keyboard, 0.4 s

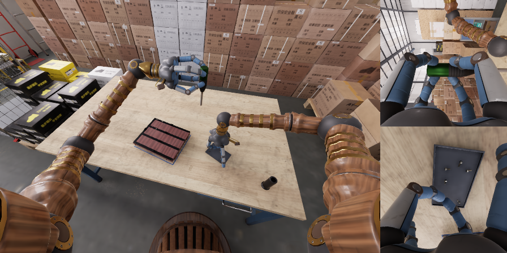R 178 810 484, 0 100 0, -98 0 -20, 0, tips 0 -10 163, 134 0 167, 0 10 163, -135 0 167. L 50 306 526, 98 1 -18, -14 70 -70, 41, tips 0 32 177, 31 1 177, -1 -29 177, -29 -1 177. Base. Head 0 50. Camera 834, 0 77 64, 100 0 0

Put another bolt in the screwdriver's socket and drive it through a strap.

R> a9 f13 s21 q12 x1 L> x14
